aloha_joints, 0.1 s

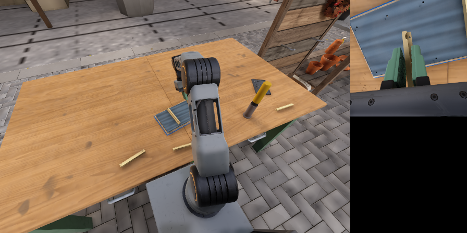R joints 14 45 77 -10 83 -12, 515 -147 93, -43 -8 -90, -5 100 -6, 12. Torso joints 405. Base. Camera 9 138 665, 56 -23 -79, -38 -92 0
[0.243, 0.782, 1.335, -0.181, 1.443, -0.215, 0.13, 0.405, 0.000, 0.000, 0.000]

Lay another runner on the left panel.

[0.313, 0.949, 1.118, -0.294, 1.676, -0.359, 0.10, 0.405, 0.000, 0.000, 0.000]
